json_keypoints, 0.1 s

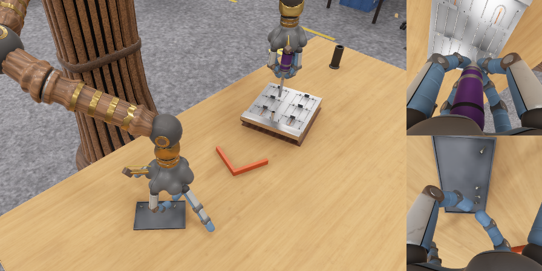R 750 -297 794, 0 0 -100, -11 99 0, 12, tips 0 -16 162, 146 0 157, 0 16 162, -146 0 158. L 672 302 944, 5 1 -100, -15 -99 -2, 19, tips 0 20 177, 22 0 178, 1 -18 177, -17 1 177. Base. Camera 1260 -660 1630, -53 51 -68, 69 72 0
{"right": {"points": [750.1, -296.6, 913.8, 751.5, -312.5, 793.8, 748.0, -280.7, 793.8], "thumb": [0.0, -16.0, 162.5], "index": [145.6, -0.1, 157.3], "middle": [0.1, 15.6, 162.4], "ring": [-145.8, -0.2, 157.7]}, "left": {"points": [666.1, 300.9, 1064.2, 669.5, 283.2, 944.0, 675.4, 321.7, 944.8], "thumb": [0.0, 20.2, 177.0], "index": [21.8, 0.3, 177.7], "middle": [0.6, -18.3, 176.6], "ring": [-16.8, 0.5, 177.4]}, "base": [0.0, 0.0, 0.000]}

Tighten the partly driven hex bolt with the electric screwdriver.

{"right": {"points": [749.6, -297.1, 913.8, 751.0, -312.9, 793.8, 747.4, -281.0, 793.8], "thumb": [0.0, -16.1, 162.5], "index": [145.7, -0.1, 157.2], "middle": [0.1, 15.7, 162.4], "ring": [-146.6, -0.2, 157.5]}, "left": {"points": [656.4, 299.5, 1073.0, 660.9, 289.3, 952.9, 664.5, 312.9, 953.4], "thumb": [3.0, 3.4, 166.9], "index": [-11.3, 3.9, 154.3], "middle": [4.7, 4.3, 161.2], "ring": [2.1, -4.1, 165.5]}, "base": [-0.1, -0.1, 0.000]}
